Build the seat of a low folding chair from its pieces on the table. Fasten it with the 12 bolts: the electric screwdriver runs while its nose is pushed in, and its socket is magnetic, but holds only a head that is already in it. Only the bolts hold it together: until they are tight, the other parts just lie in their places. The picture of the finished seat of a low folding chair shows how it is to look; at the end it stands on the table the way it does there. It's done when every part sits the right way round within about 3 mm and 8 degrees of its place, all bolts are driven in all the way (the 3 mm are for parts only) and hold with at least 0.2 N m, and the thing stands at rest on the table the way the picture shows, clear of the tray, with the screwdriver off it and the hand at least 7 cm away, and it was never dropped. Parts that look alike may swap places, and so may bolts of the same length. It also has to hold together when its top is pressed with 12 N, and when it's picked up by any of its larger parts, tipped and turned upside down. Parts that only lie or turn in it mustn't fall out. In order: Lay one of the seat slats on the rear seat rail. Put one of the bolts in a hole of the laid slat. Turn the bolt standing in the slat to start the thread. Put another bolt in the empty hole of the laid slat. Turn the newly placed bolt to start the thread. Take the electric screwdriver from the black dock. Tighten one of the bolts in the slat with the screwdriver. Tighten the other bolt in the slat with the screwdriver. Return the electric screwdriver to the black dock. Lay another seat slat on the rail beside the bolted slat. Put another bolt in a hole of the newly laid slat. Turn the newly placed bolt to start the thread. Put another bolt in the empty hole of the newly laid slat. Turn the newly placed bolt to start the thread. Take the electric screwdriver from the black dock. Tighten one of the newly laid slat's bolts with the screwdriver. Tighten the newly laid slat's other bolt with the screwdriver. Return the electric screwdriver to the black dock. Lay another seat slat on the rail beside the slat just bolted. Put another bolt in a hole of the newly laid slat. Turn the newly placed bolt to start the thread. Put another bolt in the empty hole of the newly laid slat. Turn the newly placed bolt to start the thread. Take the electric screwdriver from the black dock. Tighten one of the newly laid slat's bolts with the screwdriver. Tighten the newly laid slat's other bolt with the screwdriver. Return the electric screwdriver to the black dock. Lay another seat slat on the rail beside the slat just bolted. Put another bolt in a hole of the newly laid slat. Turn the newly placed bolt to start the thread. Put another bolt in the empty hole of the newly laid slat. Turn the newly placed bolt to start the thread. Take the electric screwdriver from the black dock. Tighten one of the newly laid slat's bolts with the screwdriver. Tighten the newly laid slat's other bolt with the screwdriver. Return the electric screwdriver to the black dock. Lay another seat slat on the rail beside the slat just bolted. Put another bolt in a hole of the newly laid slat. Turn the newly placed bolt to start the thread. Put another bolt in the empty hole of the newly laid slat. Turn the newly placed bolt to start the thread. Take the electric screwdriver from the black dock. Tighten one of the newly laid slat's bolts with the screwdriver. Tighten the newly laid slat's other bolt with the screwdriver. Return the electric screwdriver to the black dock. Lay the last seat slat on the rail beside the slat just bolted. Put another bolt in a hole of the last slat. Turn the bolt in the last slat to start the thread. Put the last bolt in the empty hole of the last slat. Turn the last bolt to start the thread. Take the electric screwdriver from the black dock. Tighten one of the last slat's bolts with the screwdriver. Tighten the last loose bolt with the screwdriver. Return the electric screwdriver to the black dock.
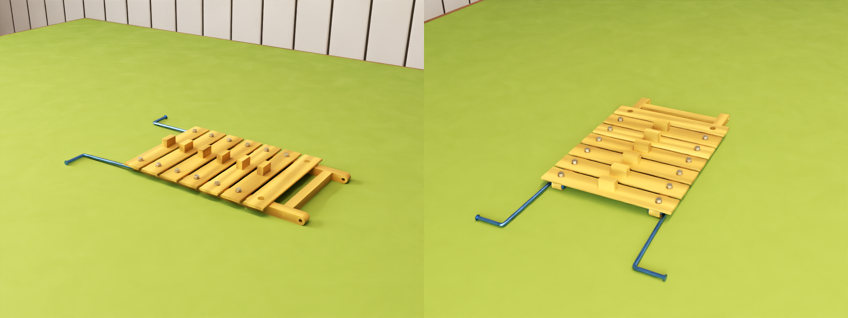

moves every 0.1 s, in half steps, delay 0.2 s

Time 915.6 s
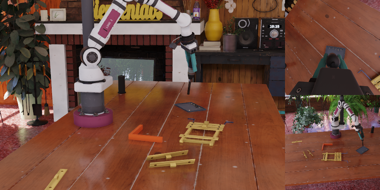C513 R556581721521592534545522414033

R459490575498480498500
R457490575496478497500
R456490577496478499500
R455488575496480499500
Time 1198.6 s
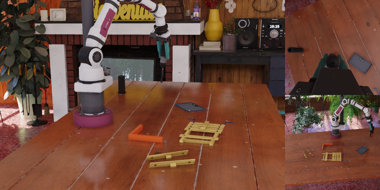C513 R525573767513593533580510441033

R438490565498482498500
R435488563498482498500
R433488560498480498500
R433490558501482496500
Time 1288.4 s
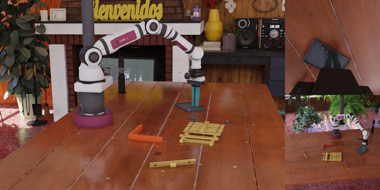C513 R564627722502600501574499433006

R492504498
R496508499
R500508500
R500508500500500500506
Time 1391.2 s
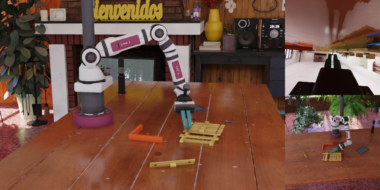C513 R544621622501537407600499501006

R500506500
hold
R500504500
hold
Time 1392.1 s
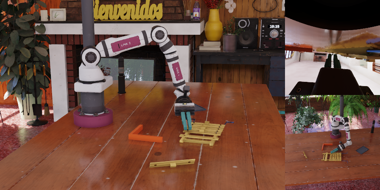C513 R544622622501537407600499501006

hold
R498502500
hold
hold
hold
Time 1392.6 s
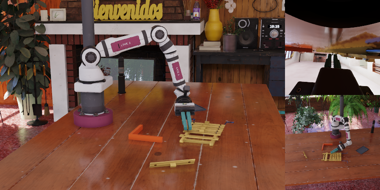C513 R544622622502537407600499501006

R500504500
hold
hold
R498502500
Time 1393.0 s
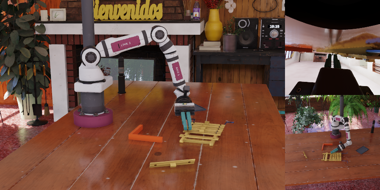C513 R544622622501537407600499501006

hold
hold
hold
hold
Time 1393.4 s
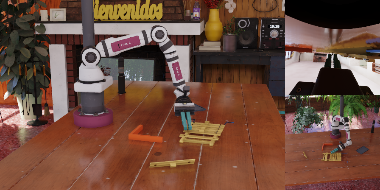C513 R544622622502537407600499501006

hold
hold
hold
hold
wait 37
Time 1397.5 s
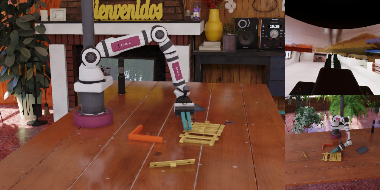C513 R544622622501537407600499501006

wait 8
R500502500500500500515
R500502500500500500510
hold
hold
hold
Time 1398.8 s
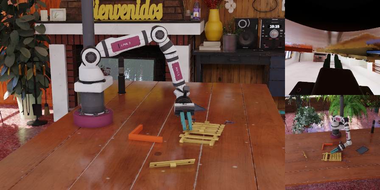C513 R544622622502537407600499501017

R500498500
hold
R500498500
hold
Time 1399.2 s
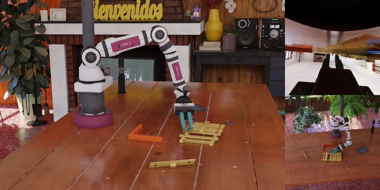C513 R544622622501537407600499501016

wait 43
R500498500
R500496500
R500494500
R500490500
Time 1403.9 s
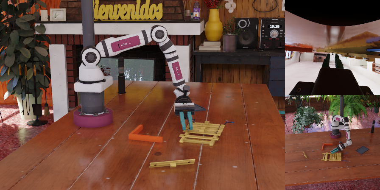C513 R544622622502537407600499501016

R500486498504498503500
R501486496511494504500
R501490496525488509504
R503496496538480516500
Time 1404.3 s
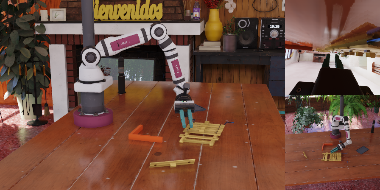C513 R544619621503541409600500503016

R504502499551472520500
R502506500562468525500
R499506504566468525500
R499504506564468525500
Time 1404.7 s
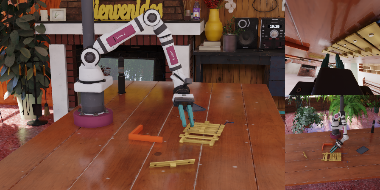C513 R545620621510571430597510524020

R499504504557470521500
R502502502550474516500
R502502502544476515500
R499500504542478514500
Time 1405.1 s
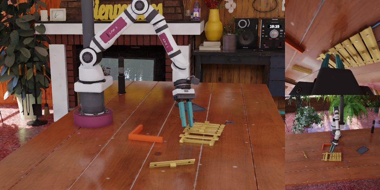C513 R545621622508594468587509548020

R497502504538480514500
R497504504532482512500
R500510502523486509500
R502514502513492505500
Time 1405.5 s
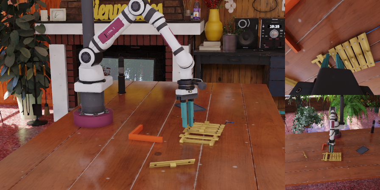C513 R545621622502600493580503561020

R500514502508498502500
R500510500
R500508498
R500504500
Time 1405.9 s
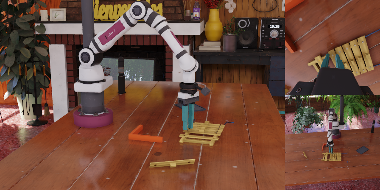C513 R545624622499600503577499564020

hold
hold
hold
hold
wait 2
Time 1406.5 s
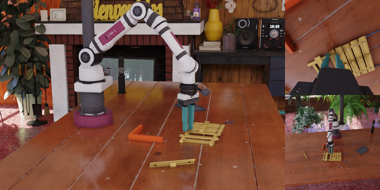C513 R545625622499600502577499564020

hold
R500502500
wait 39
R500500502500500500493
hold
hold
hold
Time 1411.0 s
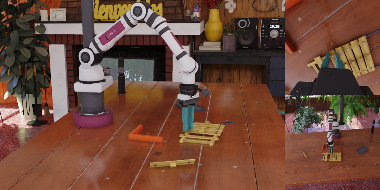C513 R545625623499600502577499564020

R500500500500500500495
hold
R500500500500500500497
hold
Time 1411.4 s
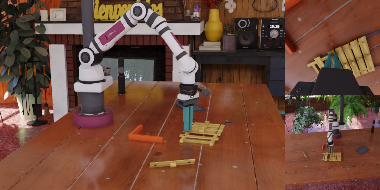C513 R545625623499600502577499564007

R500500500500502500500
R500500500500536500500
R500500500500580500500
R500502500500606500500
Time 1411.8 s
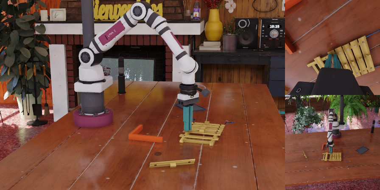C513 R545625623499600502579499561006

R500502500500612500500
R500502500500612502500
R502502500500612502500
R502502500498612500500
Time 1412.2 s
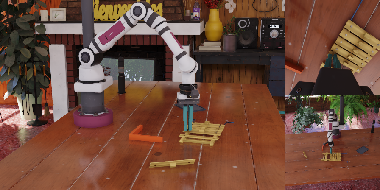C513 R544625622501600502599499489006

R500502500498612500500
R500502500500614500500
R500500500500614500500
R500500500500612500500
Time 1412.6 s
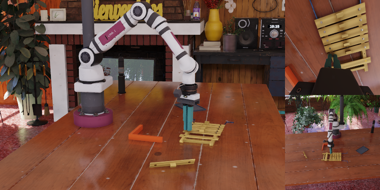C513 R543625622502600501567499426006

R500502500500612500500
R500502500500612500500
R500500500500610500500
R500500500500576500500
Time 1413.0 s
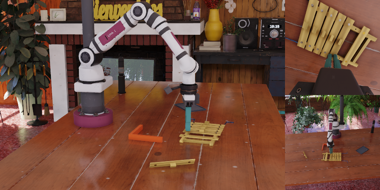C513 R542625623501600499480499402006

R500500500500532500500
hold
hold
hold
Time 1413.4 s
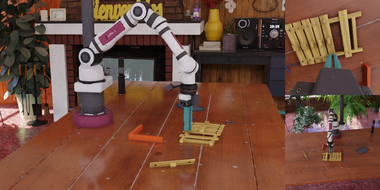C513 R542625623501600499439499420006

R500502500500506500500
R500500500500546500500
R500500500498588500500
R500500500498608500500
R500500500500612500500
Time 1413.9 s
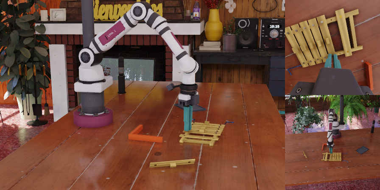C513 R542625623500600498423499436006

R500500500500612500500
R500500500500612500500
R500500500498612500500
R500500500498612500500
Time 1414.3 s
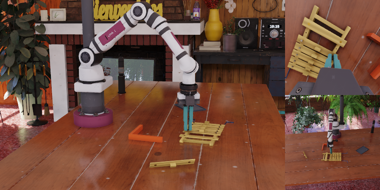C513 R543625624498600498401498513006

R500500500500612500500
R500500500500612500500
R500500500500612500500
R500500500498614500500
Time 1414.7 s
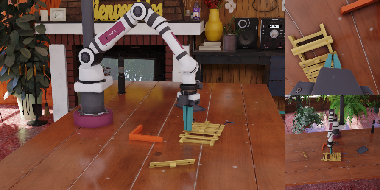C513 R544625624497600500443498582006

R500500500498612502500
R500500500500604500508
R500500500500566500500
R500500500500524500500
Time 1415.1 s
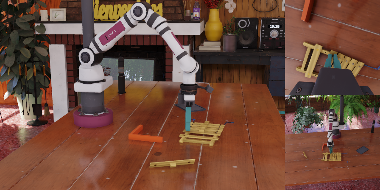C513 R545625623497600502522499598006

hold
R500500500500492500500
R500500500500454500500
R500498500500414500500
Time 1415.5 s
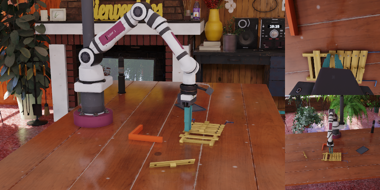C513 R545625623497600502541499591014

R500498500500392500500
R500500500500388500500
R500500500502390500500
R500500500502388500500
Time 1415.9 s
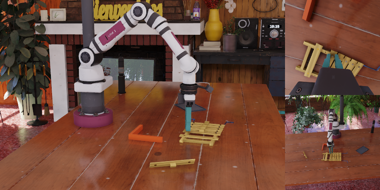C513 R544625624497600501489499599014

R500500500502388498500
R500500500502390498500
R500500500500390500500
R500500500500388500500
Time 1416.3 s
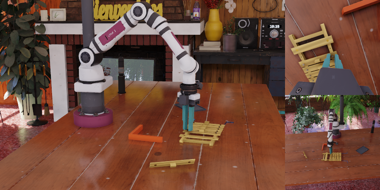C513 R543625624498600499414499551014

R500500500500390500500
R500500500500390500500
R500500500502390500500
R500500500502388500500
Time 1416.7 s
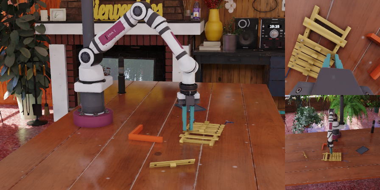C513 R542625624500600498404499472014

R500500500500388500500
R500500500500390500500
R500500500500388500500
R500500500500388500500
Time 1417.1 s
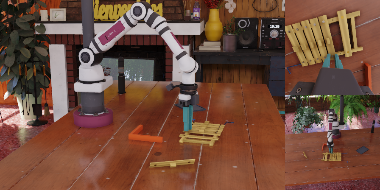C513 R542625623501600499455499411014

R500500500500390500500
R500500500500396500494
R500500500500436500500
R500500500500476500500
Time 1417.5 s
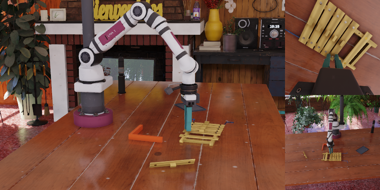C513 R542625622502600500526500403014

hold
R500500500500500500497
hold
R500500500500508500500
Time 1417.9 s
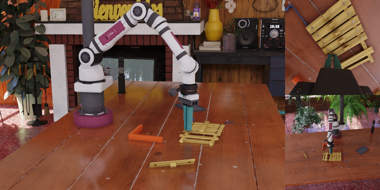C513 R543625622502600501552500415006

R500502500500546500500
R500502500500588500500
R500502500500606500500
R500502500500610500500
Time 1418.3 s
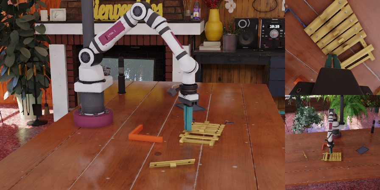C513 R542625622502600500532500405005

R500502500500612500500
R500502500500612500500
R500502500500612500500
R500502500500612500500
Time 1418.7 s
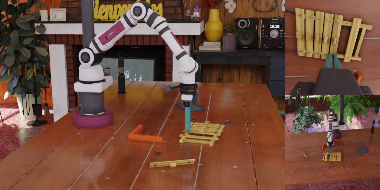C513 R542625623501600499453499412005

R500502500500612500500
R500502500500612500500
R500502500500610500500
R500502500498610502500
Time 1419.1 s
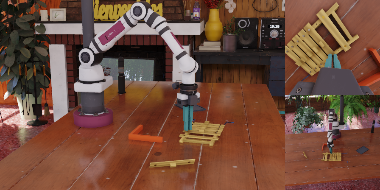C513 R542625624499600498403499475005

R500502500498612502500
R500502500498612500500
R500502500498612500500
R500502500498610500500
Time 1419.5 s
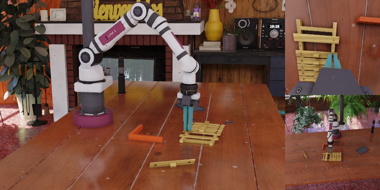C513 R543625624497600499416498554005

R502502500498610500500
R502502500500612500500
R502502500500610500500
R500502500498602502514
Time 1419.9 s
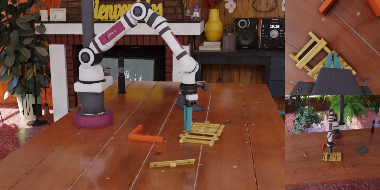C513 R544625624497600501482499598005

R500502500498566502511
hold
R500502500500504500500
R500500500
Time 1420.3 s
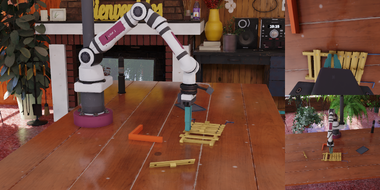C513 R545625623497600502539499592015

hold
hold
hold
hold
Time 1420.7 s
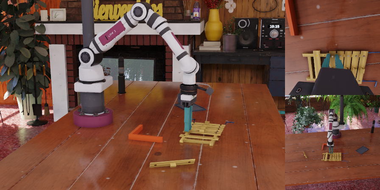C513 R545625623497600502541499591016

hold
hold
hold
hold
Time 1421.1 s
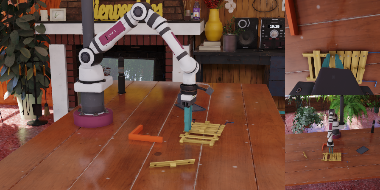C513 R545625623497600502541499591016

hold
hold
hold
hold
